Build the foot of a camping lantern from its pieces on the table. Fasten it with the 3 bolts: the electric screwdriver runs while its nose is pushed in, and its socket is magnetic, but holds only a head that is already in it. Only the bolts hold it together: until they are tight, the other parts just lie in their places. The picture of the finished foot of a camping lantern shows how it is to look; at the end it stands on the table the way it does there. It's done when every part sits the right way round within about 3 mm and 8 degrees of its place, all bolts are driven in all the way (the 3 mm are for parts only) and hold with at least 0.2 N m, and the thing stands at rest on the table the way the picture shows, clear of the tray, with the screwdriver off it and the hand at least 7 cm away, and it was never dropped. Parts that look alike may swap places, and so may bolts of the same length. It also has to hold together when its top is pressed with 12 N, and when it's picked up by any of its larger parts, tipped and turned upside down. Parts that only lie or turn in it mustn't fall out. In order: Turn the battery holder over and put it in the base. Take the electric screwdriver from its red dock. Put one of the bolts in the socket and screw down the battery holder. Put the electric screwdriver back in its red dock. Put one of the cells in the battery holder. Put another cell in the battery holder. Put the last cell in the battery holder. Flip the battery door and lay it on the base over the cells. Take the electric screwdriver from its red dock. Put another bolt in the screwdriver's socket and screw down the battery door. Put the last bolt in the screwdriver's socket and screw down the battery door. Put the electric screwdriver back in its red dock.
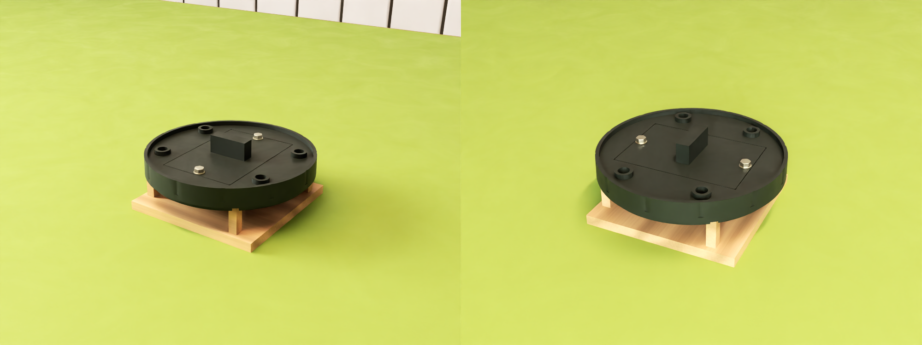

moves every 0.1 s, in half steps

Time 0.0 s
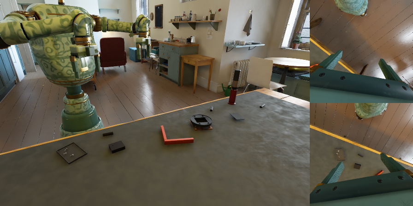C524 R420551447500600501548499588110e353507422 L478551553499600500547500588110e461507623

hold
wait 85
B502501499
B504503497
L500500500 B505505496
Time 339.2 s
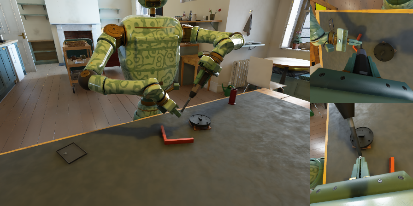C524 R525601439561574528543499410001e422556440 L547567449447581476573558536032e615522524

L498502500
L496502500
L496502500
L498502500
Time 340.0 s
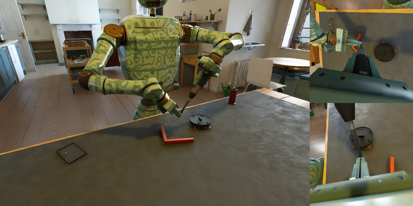C524 R525601439561574528543499410001e422556440 L547568449447581476573558536032e615522523

hold
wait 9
L500500500500498502500
L500500502509488505500
L500500504515476506500
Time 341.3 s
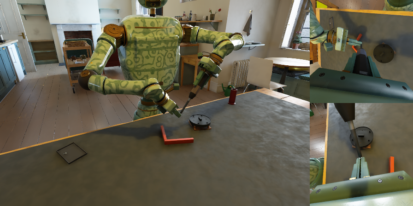C524 R525601439561574528543499410001e422556440 L547568449446581476569558543032e615523524

L499498504519470508500
R498498502 L497498504521468509500
L494496503519468510500
L496498500519468510500
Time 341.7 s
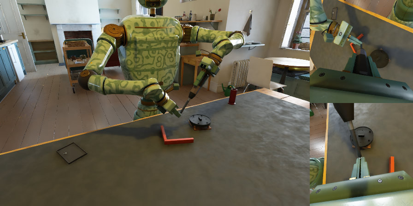C524 R525601439561574528543499410001e422556441 L547568450447581475552554566032e615520524

L498498500519468510500
L500498500517472510500
L498498500504492503500
L498498500489516495500
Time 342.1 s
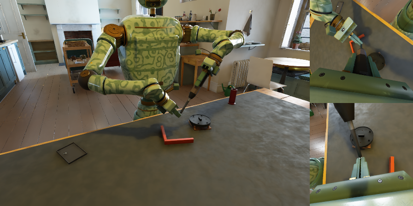C524 R525601439561574528543499410001e422556441 L547568449447581475542551575032e615519523

L498498502481530490500
L498498502479532491500
L500500502479532491500
L500500500481532490500
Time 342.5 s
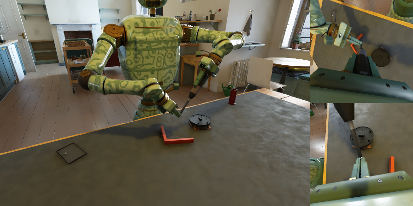C524 R525601439561574528543499410001e422556441 L547568449447581475561557555032e615521524

L498500500481532490500
L498498500481532490500
L498498500481532492500
L498500502479532493500
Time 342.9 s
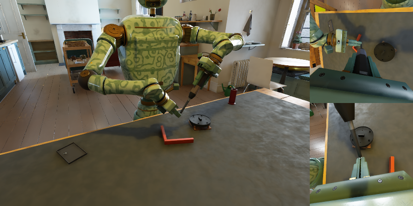C524 R525601439561574528543499410001e422556441 L547568449447581477576558530032e615523523

L498500502479532491500
L498498500481532490500
L498498500481532490500
L498498500481530492500
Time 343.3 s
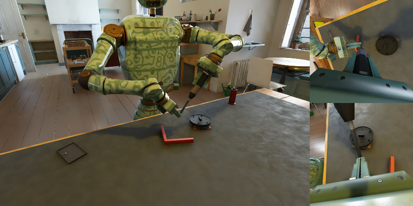C524 R525601439561574528543499410001e422556441 L546568449447582477584554502032e614525523

L500498500479530493500
L500500500481530492500
L498500502491514495500
L498500502502496500500
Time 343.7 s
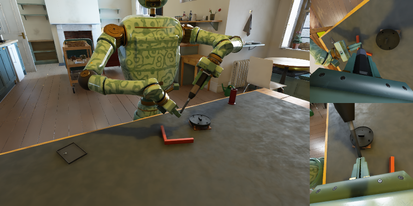C524 R525601439561574528543499410001e422556441 L546568449447582477585550485032e614527524

L498500502508486503500
L498500500511484505500
hold
hold
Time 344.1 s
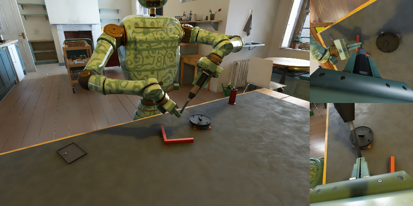C524 R525601439561574528543499410001e422556441 L546568449447582477585553494032e614526523

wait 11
L500498504
L502498504
L500500502
L498500500500504498500
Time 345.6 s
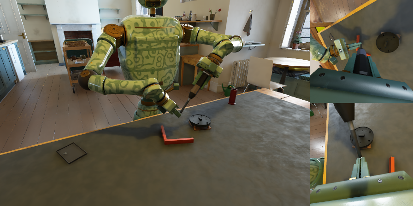C524 R525601439561574528543499410001e422556441 L547568449447581476584554494032e615526524

L498500500491516495500
L500500502483526492500
L500500504481532490500
L499500504480532488500
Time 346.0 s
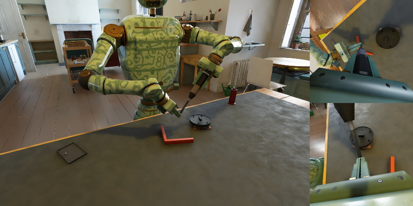C524 R525601439561574528543499410001e422556441 L547568449447581477584548475032e614528524

L496498502480532488500
L496498500483532490500
L498500500483532490500
L500500500485524492500
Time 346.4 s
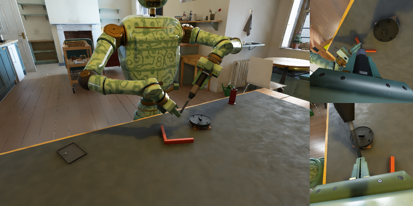C524 R525601439561574528543499410001e422556441 L546568449448582477578535449032e614530524

L500500500500500500500
L498500500515480506500
L496500502519470508500
L496500502521468509500
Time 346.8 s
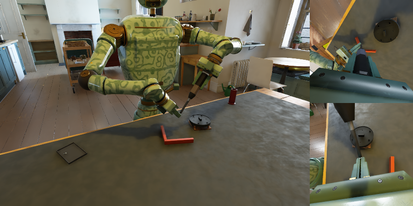C524 R525601439561574528543499410001e422556441 L546568449448582477581539455032e614529524

L498500502521468509500
L498498502521468509500
L498500502521470509500
L498500502519470510500
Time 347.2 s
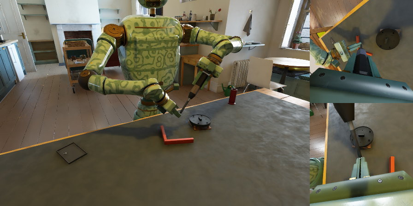C524 R525601439561574528543499410001e422556441 L546568449447582477585551486032e614527524

L498500502519470510500
L498498502521470509500
L498498502521468509500
L496500502521468509500
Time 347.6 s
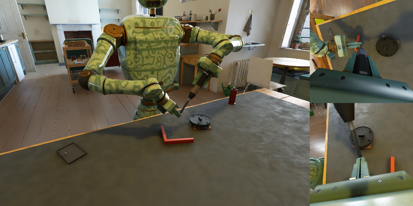C524 R525601439561574528543499410001e422556441 L546568449447581476581557514032e615525524

L498500502521470509500
L498498502521470509500
L498498502521470509500
L498500502517476508500
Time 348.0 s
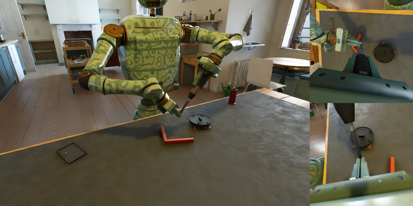C524 R525601439561574528543499410001e422556441 L546569449447581476570559541032e615524524

R500498500 L500500502506494501500
L500500502496508497500
L500500502491514495500
L500500502493514495500
